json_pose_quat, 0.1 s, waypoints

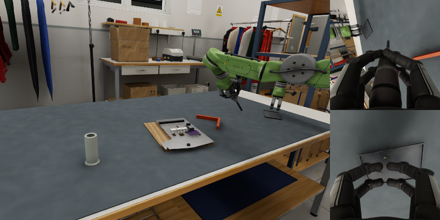R 575 -264 34, 3 1 -100, -48 88 0, 6, tips 18 -11 130, 18 11 131, -18 10 130, -18 -11 131. L 554 171 178, 11 -74 -67, -1 67 -74, 0, tips 22 3 141, 18 -9 143, -18 -8 143, -18 18 146. Base. Camera -129 990 404, 81 -50 -31, -51 -86 6
{"right": {"position": [0.575, -0.264, 0.034], "rotation": [0.014, -0.248, 0.969, 0.003], "gripper": 0.006, "thumb": [0.018, -0.011, 0.130], "index": [0.018, 0.011, 0.131], "middle": [-0.018, 0.010, 0.130], "ring": [-0.018, -0.011, 0.131]}, "left": {"position": [0.554, 0.171, 0.178], "rotation": [0.048, -0.028, 0.913, -0.405], "gripper": 0.000, "thumb": [0.022, 0.003, 0.141], "index": [0.018, -0.009, 0.143], "middle": [-0.018, -0.008, 0.143], "ring": [-0.018, 0.018, 0.146]}, "base": [0.000, 0.000, 0.000]}

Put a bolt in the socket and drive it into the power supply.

{"right": {"position": [0.566, -0.257, 0.033], "rotation": [-0.001, -0.482, 0.876, 0.010], "index": [0.018, 0.011, 0.130], "ring": [-0.018, -0.011, 0.130]}, "left": {"position": [0.554, 0.172, 0.179], "thumb": [0.018, -0.003, 0.137], "index": [0.018, 0.012, 0.131], "middle": [-0.018, 0.012, 0.131], "ring": [-0.018, -0.011, 0.131]}}
